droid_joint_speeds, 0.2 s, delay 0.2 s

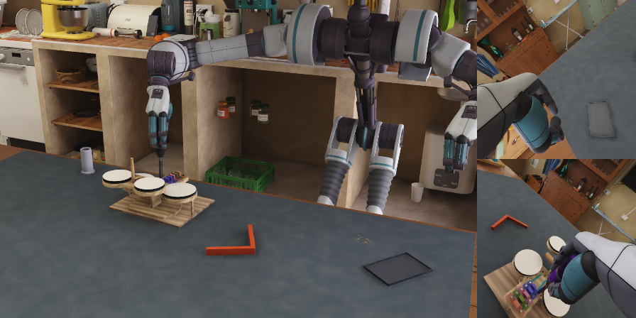R joints 39 77 -7 114 76 -59 6, 653 -459 963, 5 1 -100, 94 34 5, 24, tips 21 36 153, 33 80 154, 9 82 154. L joints 67 67 -23 115 65 -80 24, 690 400 1036, 0 0 -100, -99 17 0, 0, tips 24 -44 134, 27 -72 135, 9 -54 93. Torso joints 420. Base. Camera 2017 472 1547, -84 -41 -37, -44 90 0

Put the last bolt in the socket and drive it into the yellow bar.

[0.00, 0.00, 0.00, 0.00, 0.00, 0.00, 0.00, 0.92, -0.003, 0.007, -0.004, 0.000, -0.005, -0.003, 0.000, 0.000, 0.000, 0.00, 0.00, 0.00, 0.00, 0.00, 0.00, 0.00, 1.00, 0.000, 0.000, 0.000, 0.000, 0.000, 0.000, 0.000, 0.000, 0.000, 0.000, 0.000, 0.000, 0.00]
